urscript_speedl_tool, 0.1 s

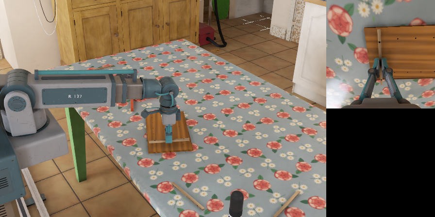R 7 872 1279, 0 100 0, -9 0 100, 5. Base. Camera 914, -1 50 87, 100 2 0

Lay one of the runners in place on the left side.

speedl(in_tool([0.002, 0.005, 0.033, 0.00, 0.00, 0.00]), a=5)
rq_move(255)
set_base([0.000, 0.000, 0.00])
